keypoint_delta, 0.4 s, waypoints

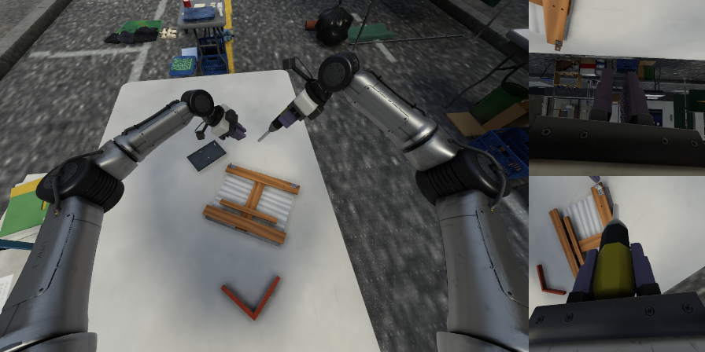R 70 381 398, -55 83 6, 47 24 85, 32. L -86 485 429, 61 79 5, 0 -7 100, 13. Base. Head 0 62. Camera 656, 0 88 47, 100 0 0

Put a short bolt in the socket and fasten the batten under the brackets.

R419517465597545513561522463 L471514507431539481438532490 B500500500 E499500
